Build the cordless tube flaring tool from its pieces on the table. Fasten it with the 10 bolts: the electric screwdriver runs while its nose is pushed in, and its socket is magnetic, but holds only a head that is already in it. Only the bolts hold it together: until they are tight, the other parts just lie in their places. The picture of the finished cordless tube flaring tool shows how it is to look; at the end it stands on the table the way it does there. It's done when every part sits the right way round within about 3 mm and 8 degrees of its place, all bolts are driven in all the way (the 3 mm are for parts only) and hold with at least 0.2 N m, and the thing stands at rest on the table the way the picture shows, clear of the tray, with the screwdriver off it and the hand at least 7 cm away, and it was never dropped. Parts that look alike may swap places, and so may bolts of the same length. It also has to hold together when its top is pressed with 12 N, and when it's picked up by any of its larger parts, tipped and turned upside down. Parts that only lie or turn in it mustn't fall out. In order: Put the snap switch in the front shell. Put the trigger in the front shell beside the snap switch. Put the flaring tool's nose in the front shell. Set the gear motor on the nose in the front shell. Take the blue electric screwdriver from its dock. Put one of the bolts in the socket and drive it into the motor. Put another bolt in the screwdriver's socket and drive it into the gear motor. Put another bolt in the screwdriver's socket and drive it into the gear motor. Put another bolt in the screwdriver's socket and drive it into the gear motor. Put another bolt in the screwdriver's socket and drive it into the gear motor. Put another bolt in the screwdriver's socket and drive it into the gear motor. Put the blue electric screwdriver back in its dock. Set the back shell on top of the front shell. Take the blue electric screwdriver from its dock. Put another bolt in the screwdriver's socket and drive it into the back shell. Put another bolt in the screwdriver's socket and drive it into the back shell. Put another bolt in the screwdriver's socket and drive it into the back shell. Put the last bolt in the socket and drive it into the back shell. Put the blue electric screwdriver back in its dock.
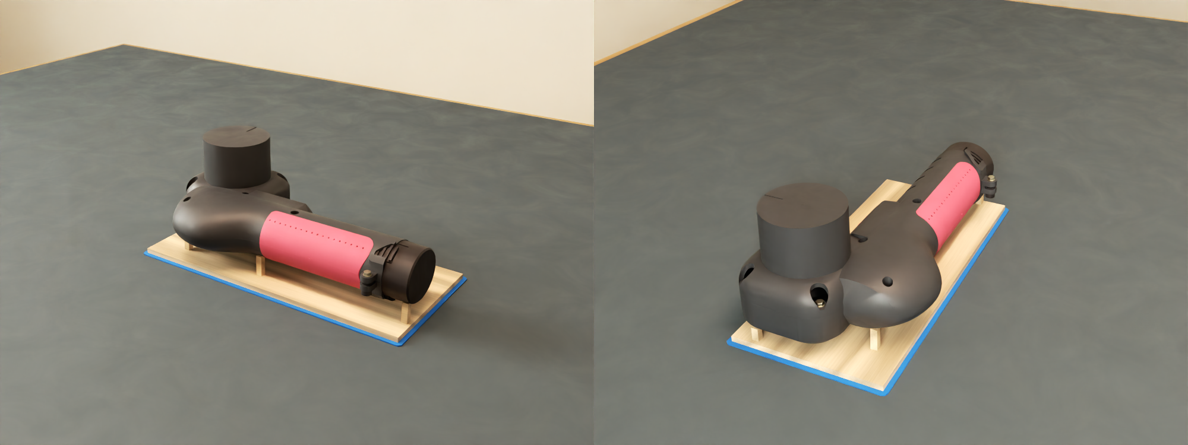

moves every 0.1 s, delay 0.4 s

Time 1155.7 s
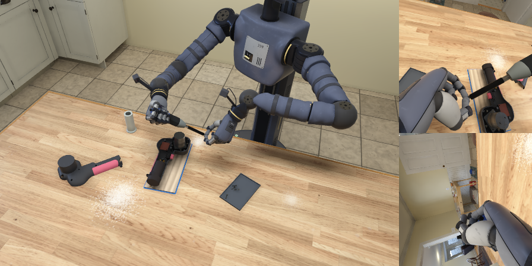C544 R468671442547450427457559432000t535565602i520540567m506537569r491531565l479529564e472710567 L505713457433567532514469594000t518460606i519449608m507455562r490457556l478458551e618672444

Rt499503498 L499499499504503501500
L500499500496497500500
L499498501494496500500
Rm499507483 L499498501497498500500
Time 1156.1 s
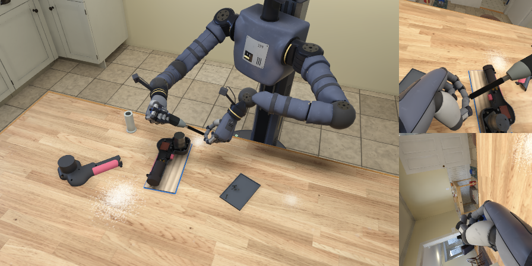C544 R468671442547450427457559432000t535565602i520539567m506537569r491530565l479529564e472710567 L505713458434567532514469594000t518460606i519449608m507455562r490457556l478458551e618672444

L500499500503502500500
L500499499508505500500
Rr499512491 L500498499504503500500
L499497501497498500500
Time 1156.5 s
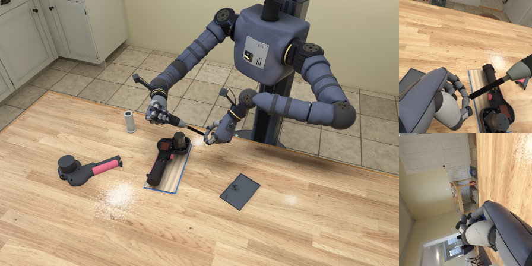C544 R468671442547450427457559432000t535565602i520539567m506537569r491530565l479529564e472710567 L505713457433568529512471595000t518460606i519449608m507455562r490457556l478458551e617672444

L499497502496497500500
Rm500507483 L499497501498499501500
L499498500
hold
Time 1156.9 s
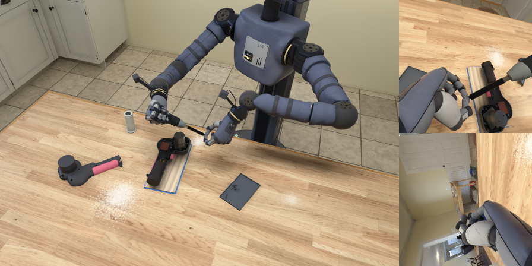C544 R468671442547450427457559432000t535565602i520539567m505537569r491531565l479529564e472710567 L505713457434566536516465592000t518460606i519449608m507455562r490457556l478458551e619672444

hold
Rt499504498 L499498501
hold
Rr499511490
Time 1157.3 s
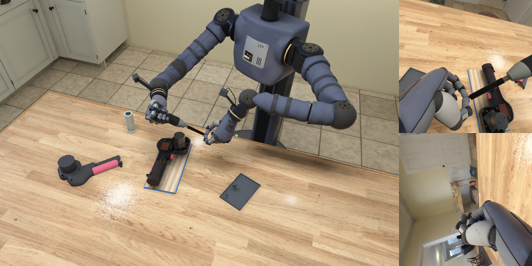C544 R468671442547450427457559432000t535565602i520540567m505537569r491531565l479529565e472710567 L505713457433567532514469594000t518460606i519449608m507455562r490457556l478458551e618672444

hold
Ri499506486
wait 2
Lt501488493
hold
Ri500506486
L501499500
L503500500
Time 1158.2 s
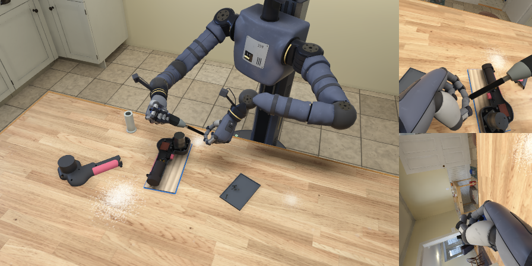C544 R468671442547450427457559432000t535565602i520540567m505537569r491531565l479529564e472710567 L505713457433567532514469594000t518460606i519449608m507455562r490457556l478458551e618672444

L504501501
L505502502
hold
hold
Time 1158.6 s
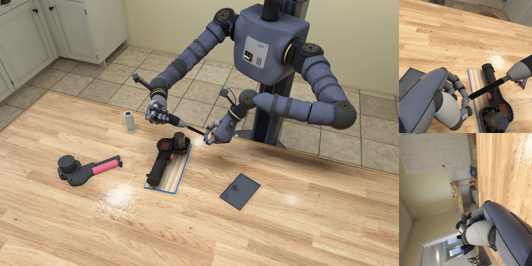C544 R468671442547450427457560432000t535565602i520540567m505537569r491531565l479529564e472710567 L505713457433567532514469594000t518460606i519449608m507455562r490457556l478458551e618672444

hold
hold
hold
hold
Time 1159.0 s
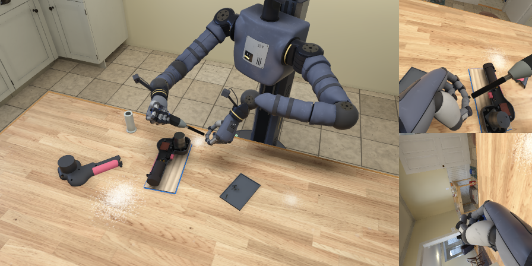C544 R469671442547450427458560432000t535565602i520540567m505537569r491530565l479529564e472710567 L507714458433567532514469594000t518460606i519449608m507455562r490457556l478458551e620672444

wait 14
Rm501507483
hold
Rr499512491
hold
hold
Rm500507483
hold
hold
hold
hold
hold
Rm499507483
Rt498503497r499511490
hold
hold
hold
hold
Rt499503499
hold
Rm500507483
hold
Rr498512490
hold
hold
L500500500499501501500
L499501501499502503500
Ri501506486 L498500501
L498498501
L498497501
Rr499512490 L498497500
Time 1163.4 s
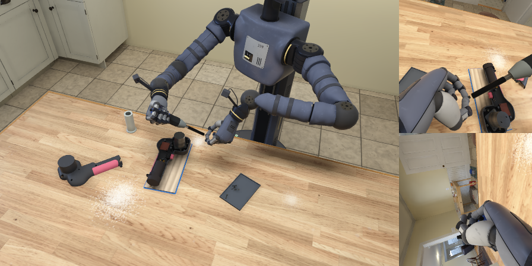C544 R468671442547450427457560432000t535565602i520540567m505537569r491530565l479529564e472710567 L506714458433567532515469594000t518460606i519449608m507455562r490457556l478458551e620673444

L499498500498499500500e497496499
Ri500506487e498498501 L500499501496498500500
L500500501500500500500
L500500501507505501500
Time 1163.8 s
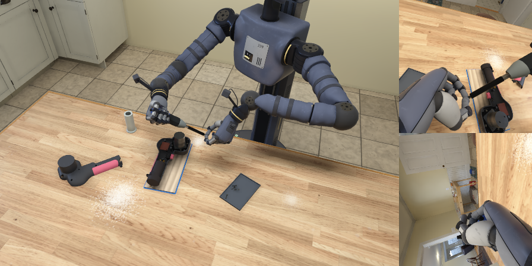C544 R468671442547450427457560432000t535565602i521539567m505537569r491530565l479529564e472710567 L506713458432565533516470594000t518460606i519449608m507455562r490457556l478458551e620673444

L501502501505504500500
L500500500497498500500
Ri499506487 L499499501494496500500
L500499501496497500500
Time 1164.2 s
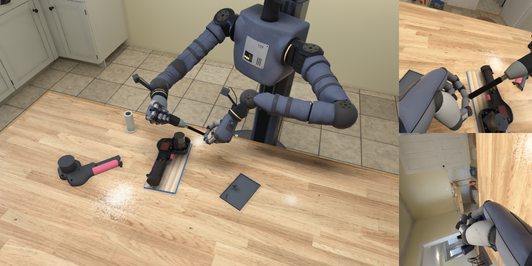C544 R468671442547450427457559432000t535565602i521540567m505537569r491530565l479529564e472710567 L505713458431566531516472595000t518460606i519449608m507455562r490457556l478458551e619671444

Rm501507483 L501500500502501500500
L501500499508505500500
L500499499i503514488
L499498500498499500500
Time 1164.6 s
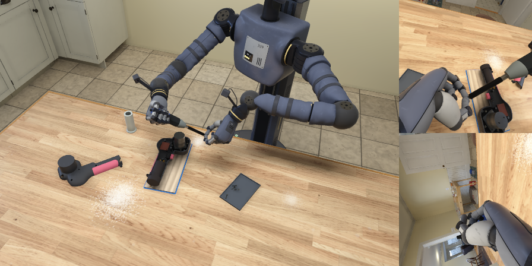C544 R468671442547450427457560432000t535565602i520540567m505537569r491530565l479529564e472710567 L505713458431566531516472595000t518460606i519449608m507455562r490457556l478458551e619671444

L499498502495497500500
Rt499503499m500507483r499512491
hold
Ri500506486
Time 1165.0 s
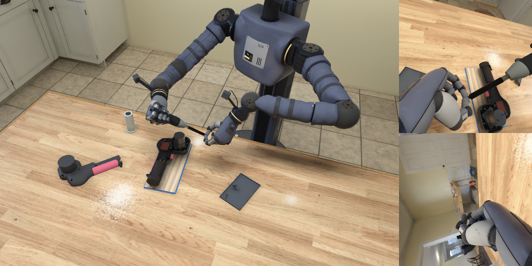C544 R469671442547450427457560432000t535565602i520540567m506537569r491531565l479529564e472710567 L505713457433564537519467592000t518460606i519449608m507455562r490457556l478458551e620671444

L500500500
hold
hold
hold
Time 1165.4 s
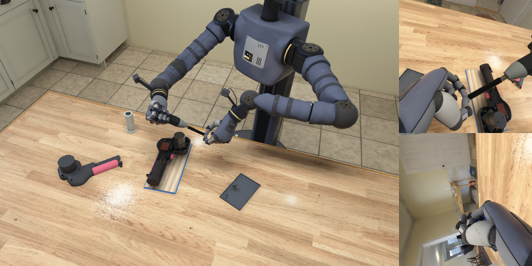C544 R469671442547450427457560432000t535565602i520540567m506537569r491531565l479529564e472710567 L505713458432565533517470594000t518460606i519449608m507455562r490457556l478458551e619671444

Rt499504497m499507483
hold
hold
Rr499511490
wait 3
L502501501
L504502501
Rm500507483 L506504501
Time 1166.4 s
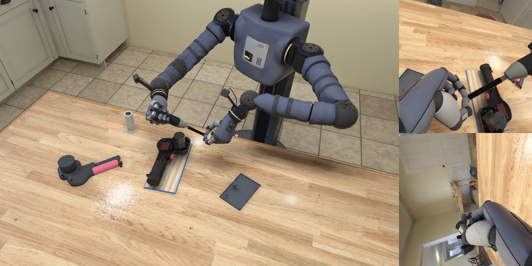C544 R469671442547450427457559432000t535565602i520540567m505537569r491531565l479529564e472710567 L505713458432565533517470594000t518460606i519449608m507455562r490457556l478458551e619671444

L506504501
hold
hold
hold
hold
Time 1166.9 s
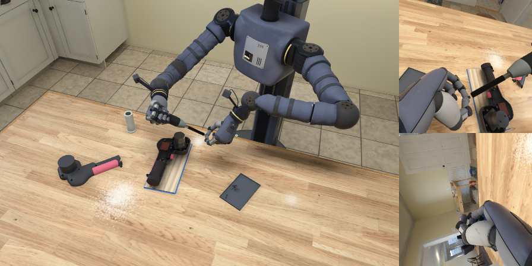C544 R469671442547450427457560432000t535565602i520540567m505537569r491531565l479529564e472710567 L507714458432565533516470594000t518460606i519449608m507455562r490457556l478458551e621672444

hold
hold
hold
Rt499503498
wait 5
Rm501507484
hold
hold
hold
Rl500510484
hold
Rm500507483
hold
hold
hold
Rt498503499
Rm499507484
hold
Rl500511485
Rr498512491
hold
hold
hold
hold
Rm500507483
Rt499504497
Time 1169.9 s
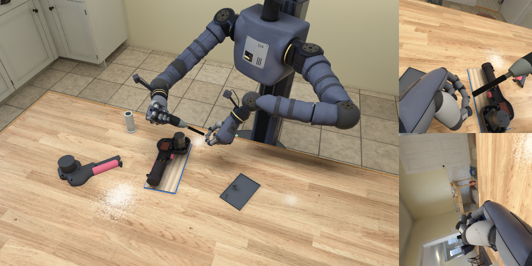C544 R468671442547450427457560432000t535565602i520540567m505537569r491531565l478529564e472710567 L507714458432565533517470594000t518460606i519449608m507455562r490457556l478458551e621672444

Rr499512490
hold
hold
Rt499503498
hold
Rl499510485
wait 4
L501499501497498499500
L499497502490491497500
L497495503486487497500
L497495501490491498500
L497497500
Rm501507483 L498498499
Rl500511485 L499499499499499500500
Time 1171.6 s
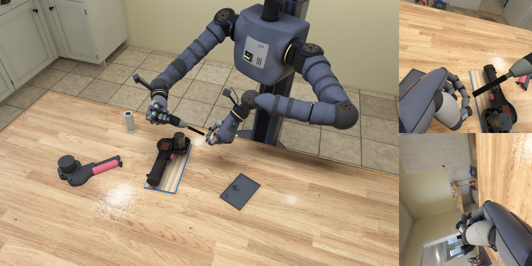C544 R469671442547450427457560432000t535565602i520540567m505537569r491531565l478529564e472710567 L507714458431570521508479597000t518460606i519449608m507455562r490457556l478458551e614672444

Rr499512490 L500499500497498500500
L500499501
L500500502503503500500
L500500501507505501500
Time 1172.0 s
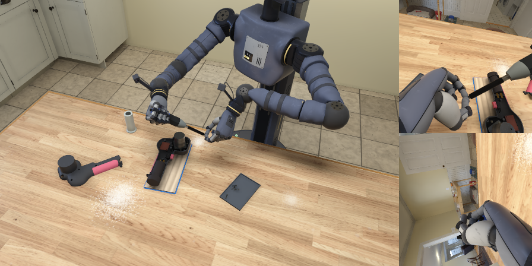C544 R469671442547450427457560432000t535565602i520540567m506537569r491531565l478529564e472710567 L505713457431572513502484599000t518460606i519449608m507455562r490457556l478458551e611672443

Rm500507483 L500500500502501500500
L500500501495497500500
L499499502494496500500
L500499501498499500500t502488494
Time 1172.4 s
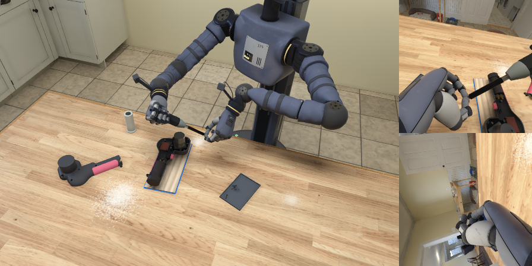C544 R468671442547450427458560432000t535565602i520540567m506537569r491531565l479529564e472710567 L505713458431571515504483599000t518460606i519449608m507455562r490457556l478458551e613672443

L501499499505503500500
Rm499507483 L501499499508505500500
L500499500502501500500
Rl500511486 L499499501496498500500
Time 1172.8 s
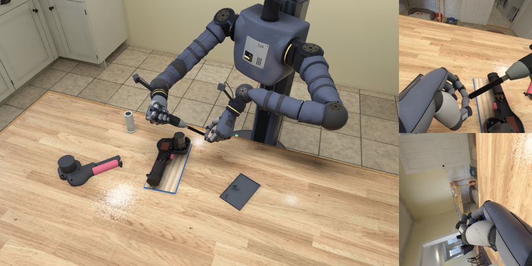C544 R468671442547450427457560432000t535565602i520540567m506537569r491531565l479529564e472710567 L505713457431572510501487599000t518460606i519449608m507455562r490457556l478458551e610673443

L498499502496498500500
hold
hold
hold
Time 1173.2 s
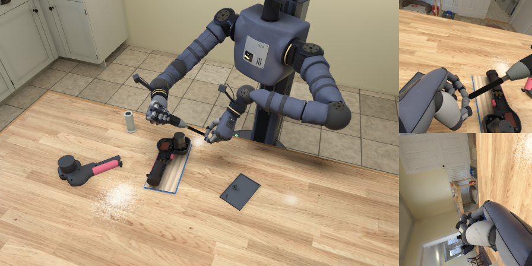C544 R469671442547450427457559432000t535565602i520540567m505537569r491531565l479529564e472710567 L505713457431571515504482598000t518460606i519449608m507455562r490457556l478458551e612672443

hold
Rt499502499
Rm500507483
hold
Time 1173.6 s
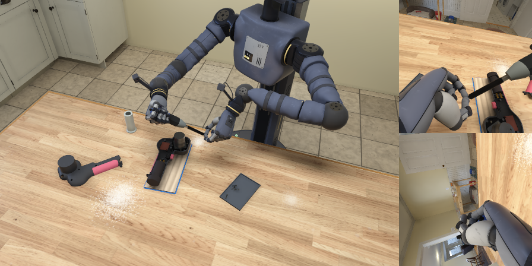C544 R468671442548451427457560432000t535565602i520540567m505537569r491531565l479529565e472710567 L505713457431572513502485599000t518460606i519449608m507455562r490457556l478458551e611673443

hold
Rl499510485
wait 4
L501499501
L503500501
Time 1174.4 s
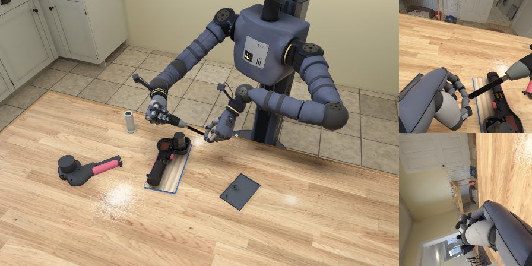C544 R468671442548451427457560432000t535565602i520540567m505537569r491531565l478529565e472710567 L505713457431571513502485599000t518460606i519449608m507455562r490457556l478458551e611673443

Rt498503498 L505501500
L505503500
L504503500
hold
Rt499503499 L501500501
Rl500510484
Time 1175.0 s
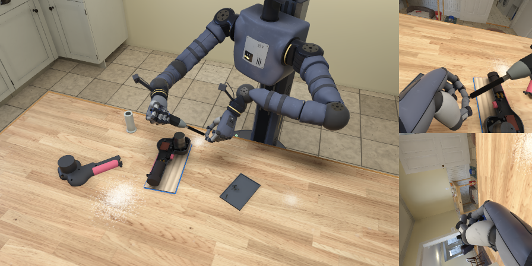C544 R469671442547450427458560432000t535565602i520540567m505537569r491531565l478529565e472710567 L506713457431571513502485599000t518460606i519449608m507455562r490457556l478458551e612673443

hold
hold
hold
hold
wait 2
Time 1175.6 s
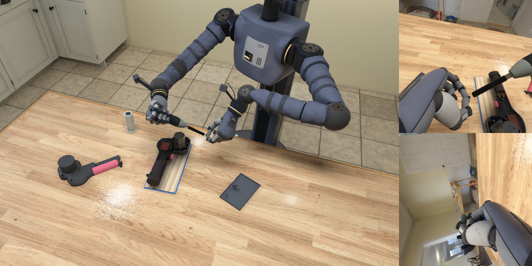C544 R469671442547450427457560432000t535566601i520540567m505537569r491531565l478529564e472710567 L507714458431572513502485599000t518460606i519449608m507455562r490457556l478458551e613673444

Rt499503497
hold
hold
hold
Rt499503499m501507484
Rl501511485
hold
hold
hold
Rm500507484
hold
Rl499510485
hold
hold
Rm499507483
hold
hold
hold
hold
hold
hold
Rl500511486
hold
hold
Rm500507483
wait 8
Ri500505485
R500499501498499499500l499510485
R500499503494496498500
R499499505491494498500
R497499507488492497500
R497498508485491496500
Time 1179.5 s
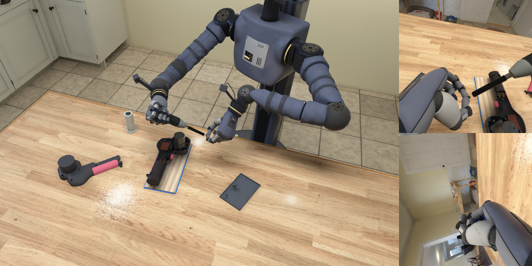C544 R469671442547450428458559431000t535565602i520539567m505537569r491531565l479529565e472710567 L507714458431572513502485599000t518460606i519449608m507455562r490457556l478458551e613673444

R499497508484491496500i500506486
R500497508486492497500t498504497
R500498506490494498500
R499498504494497499500e503498495
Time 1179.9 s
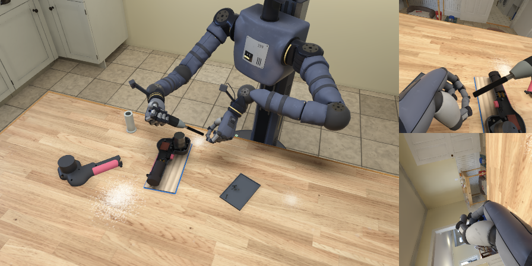C544 R468671445551437442468549419000t535565602i520539567m505537569r491531565l478529565e478715564 L507714458431572513502485599000t518460606i519449608m507455562r490457556l478458551e613673444

R500497502497499499500m501507484l500510485
Rt499503498
hold
hold
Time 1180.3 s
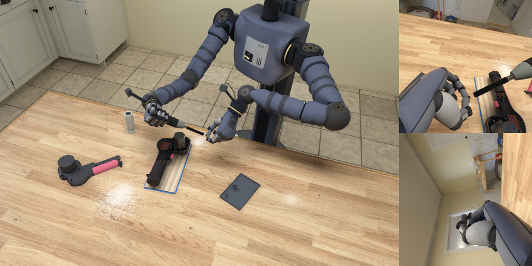C544 R467670449554426461479533408000t535566601i520539567m505537569r491531565l478529564e487718558 L507714458431572513502485599000t518460606i519449608m507455562r490457556l478458551e613673444

hold
Rm500507484r498512490
hold
Rt499503499
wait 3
Rm499507483
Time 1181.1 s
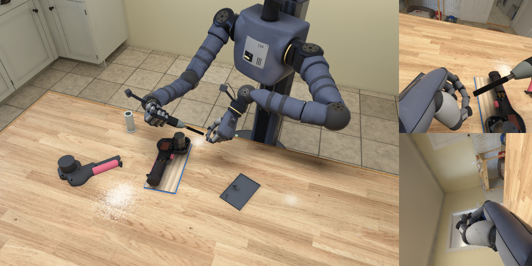C544 R467670449554425461479532408000t535565601i520539567m505537569r491530565l478529564e487718557 L507714458431572513502485599000t518460606i519449608m507455562r490457556l478458551e613673444

Ri499506486l501511485
hold
hold
hold
hold
Rr499512490l500510485
Ri500506486
Rm500507483
Rt498503497l499510485
hold
hold
hold
Rt499503499
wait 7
Rl500511485
Ri500506487 L498498500e497496500
Rm501507484 L495497499
L495497499
L497497500
L498497500
L499498500
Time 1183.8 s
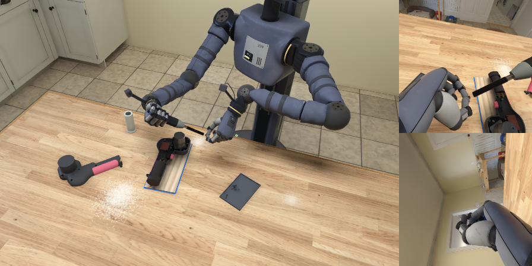C544 R467670449554425461479532408000t535565602i520540567m505537569r491531565l479529564e487718557 L506713457431572513502485599000t518460606i519449608m507455562r490457556l478458551e613672443

L500499501497498500500
Rm500507483 L500499501496498500500
L499500501502502500500
L499500500508505500500
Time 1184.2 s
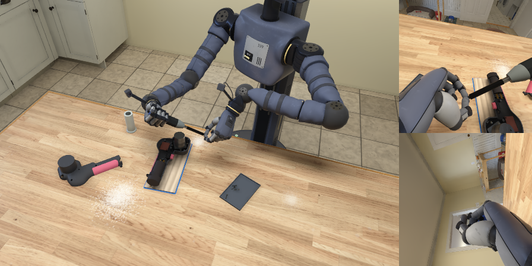C544 R467670449554425461479532408000t535565602i520540567m506537569r491531565l479529564e487717557 L505713457431572513502485599000t518460606i519449608m507455562r490457556l478458551e611672443

L500500500503502500500
L500500500496497500500
Rm499507484 L500499501494496500500
L500499500
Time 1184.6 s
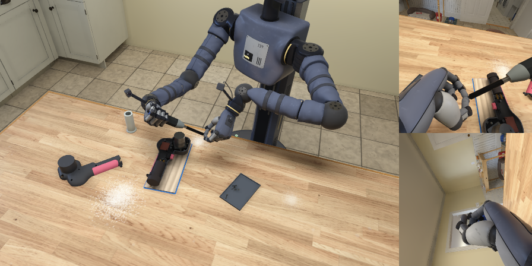C544 R467670449554425461479532408000t535565602i520540567m506537569r491531565l479529564e487717558 L504713457432572514503484599000t518460606i519449608m507455562r490457556l478458551e611672443

L501499499504502500500
L501499499508505501500
L500499500503502501500
Rr499512491 L499499501497498500500
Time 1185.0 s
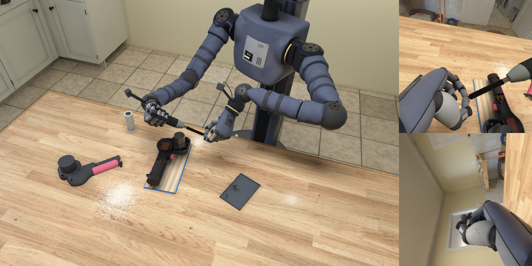C544 R467670449554425462479532408000t535565602i520540567m505537569r491531565l479529564e487717557 L504713457431572510501487599000t518460606i519449608m507455562r490457556l478458551e610672443

hold
Rt499503498 L499499501498499500500
Rm500507483
hold
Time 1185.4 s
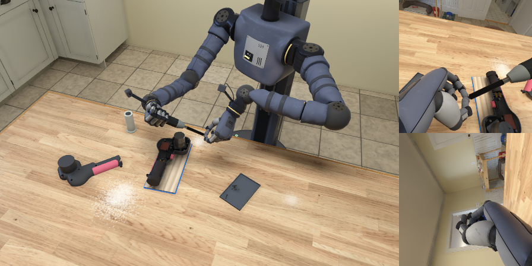C544 R467669449554425462479532408000t535565602i520540567m505537569r491531565l479529564e487717557 L505713457431571515503483598000t518460606i519449608m507455562r490457556l478458551e612672443

L500499501
hold
hold
Rl500510485
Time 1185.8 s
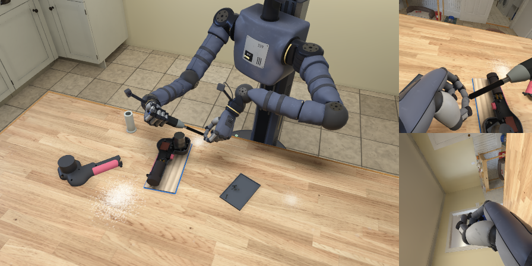C544 R467669449554425462479532408000t535565602i520540567m505537569r491531565l479529564e487717557 L505713457431571513502485599000t518460606i519449608m507455562r490457556l478458551e611672443

Rr499511490
hold
hold
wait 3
L501499500
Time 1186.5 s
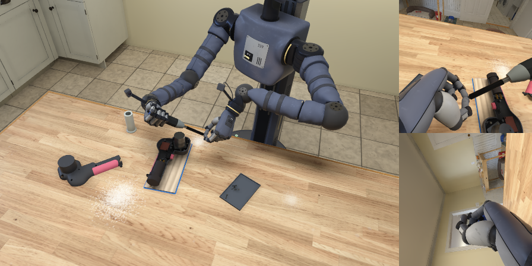C544 R467669449554425462479532408000t535565602i520540567m505537569r491531565l479529564e487717557 L505713457431571513502485599000t518460606i519449608m507455562r490457556l478458551e611672443

L503501500
L505502500
L506503500e504498500
Re498500501 L504503501
L502501501
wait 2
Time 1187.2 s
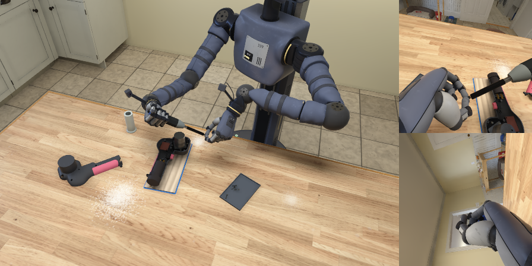C544 R467670449554425461479532408000t535565602i520540567m505537569r491531565l479529564e487717557 L506713457431571513502485599000t518460606i519449608m507455562r490457556l478458551e612673443

L500499500
hold
hold
hold
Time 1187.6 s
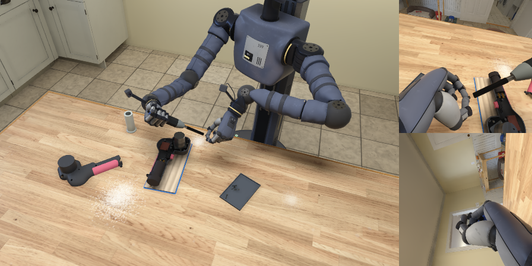C544 R467670449554425461479532408000t535565602i520540567m505537569r491531565l479529564e487718558 L507714457431571513502485599000t518460606i519449608m507455562r490457556l478458551e613671443

hold
hold
hold
Rm501507483l499510485
hold
hold
hold
hold
Rm500507484
Rt499504498l500511485
hold
hold
hold
hold
Rr498512491
Rm499507483
hold
hold
hold
hold
Rt499503498
hold
hold
hold
Rm500507483r499512490
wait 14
R500499500503502500500
R499500498506504501500
R499500496511506501500m501507484l500511485
R499500494515509501500
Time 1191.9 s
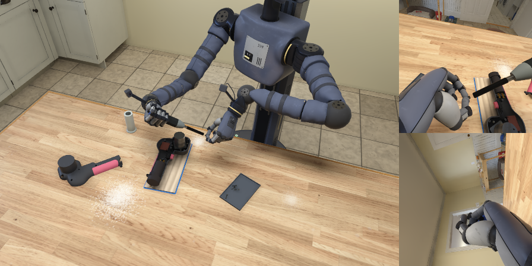C544 R467670449554425461479532408000t535565602i520540567m505537569r491531565l479529564e487718558 L507714457431571513502485599000t518460606i519449608m507455562r490457556l478458551e613671443

R500501494516510501500
R500502494516510502500
R499502494515509502500
R498501495514508501500e474471511
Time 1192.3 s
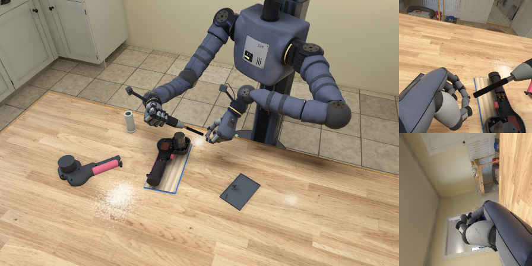C544 R467670447552430452474540412000t535565602i520540567m505537569r491531565l479529564e483718561 L507714457431571513502485599000t518460606i519449608m507455562r490457556l478458551e613671443

R498501495513507500500m500507483
R498500495510506500500
R498499497507505500500r499511490
R498499499505503499500m499507484
